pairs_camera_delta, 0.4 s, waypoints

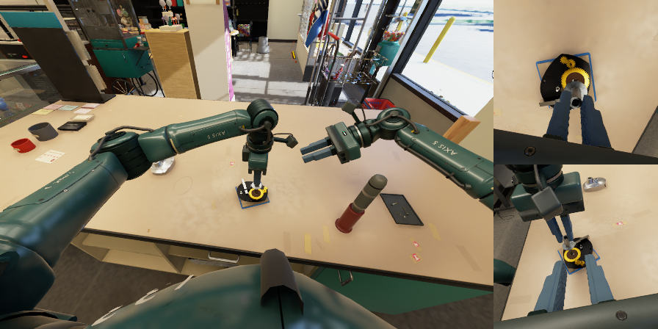R 171 -29 502, -87 33 37, 4 -69 72, 24. L 33 42 541, -1 73 69, -13 68 -72, 14. Base. Camera 506, 0 -72 -69

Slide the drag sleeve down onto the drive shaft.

L: position x=-1 y=+7 z=+7 rotation rx=+0.0 ry=+0.0 rz=-0.1 grip=-14 | base forward=+0 left=+0 turn_left=+0.0
